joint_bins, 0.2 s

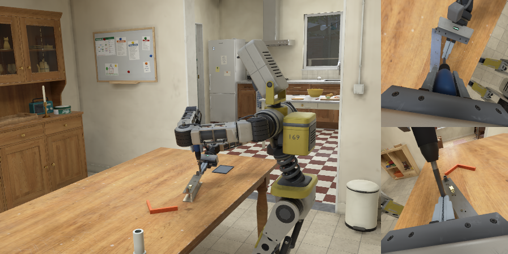R joints 51 37 -72 80 -50 52 -87, 451 -25 867, -8 91 -41, 100 8 0, 1. L joints 84 24 -77 96 -91 87 -10, 448 18 1000, 2 -24 -97, -98 -17 2, 36. Torso joints 423. Base. Camera -454 1612 1481, 50 -85 -19, -87 -50 -4

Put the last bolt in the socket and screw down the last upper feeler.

128 128 128 128 128 128 128 24 128 128 128 128 128 128 128 61 128 128 128 128
